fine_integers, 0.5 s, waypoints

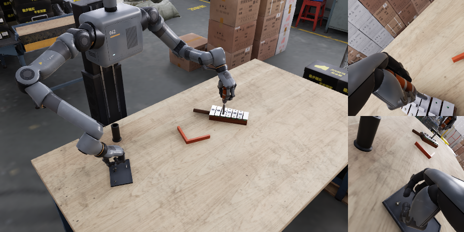R 412 -353 22, -1 3 -100, 23 97 3, 3, tips 17 33 108, 25 60 109, 6 44 75, -13 41 66. L 587 258 159, 1 1 -100, -96 26 -1, 21, tips 17 -24 123, 25 -61 124, 6 -63 124, -14 -42 56. Base. Camera 1246 -891 991, -53 60 -59, 75 66 -1
41210,-35322,2157,-3560,-31115,-469,253,1729,3313,10762,2516,6032,10884,560,4399,7470,-1314,4059,6636,58734,25795,15893,-18985,24904,-5,2094,1704,-2439,12336,2478,-6098,12431,560,-6266,12447,-1352,-4238,5642,0,0,0

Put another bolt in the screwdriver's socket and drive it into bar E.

41207,-35319,2161,-3725,-31049,-447,256,1731,3310,10798,2544,6035,10882,560,4364,7409,-1335,4060,6552,58726,25601,15972,-18950,24947,37,607,2016,-5755,11144,2397,-4710,11862,560,-4380,11565,-1339,-4228,5647,3,1,-7
